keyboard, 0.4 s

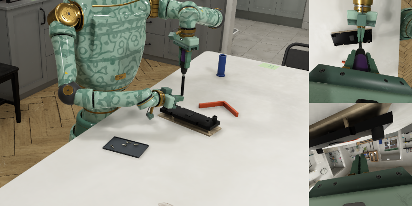R 143 757 1687, 72 25 65, -66 -1 75, 3. L 150 604 1693, 0 100 0, -53 0 85, 31. Base. Camera 851, 2 42 91, 100 -5 0

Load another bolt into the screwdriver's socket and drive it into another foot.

R> f1 s1 z17 L> x30
